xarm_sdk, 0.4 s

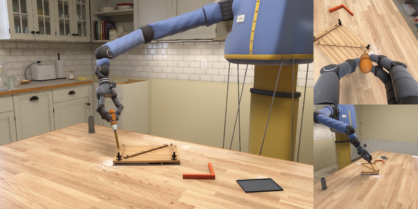R 957 -134 200, 7 57 -82, 98 9 15, 18, tips 0 -25 175, 15 19 177, -15 13 176. Base. Camera 1498 1140 523, -52 -83 -19, -85 53 0
arm.set_servo_cartesian([957.3, -134.1, 199.6, 169.9, -33.7, 101.1])
arm.set_gripper_position(101)
arm.move_thumb(0.0, -24.8, 175.0)
arm.move_index(15.2, 18.5, 176.7)
arm.move_middle(-15.2, 12.9, 175.9)
base.move(0.0, 0.0, 0.0)

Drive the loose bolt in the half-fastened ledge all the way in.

arm.set_servo_cartesian([968.7, -81.2, 220.8, 176.5, -18.5, 95.2])
arm.set_gripper_position(17)
arm.move_thumb(0.0, -5.7, 167.0)
arm.move_index(15.2, -5.6, 165.5)
arm.move_middle(-15.2, 7.8, 173.9)
base.move(-0.1, -0.2, -0.1)
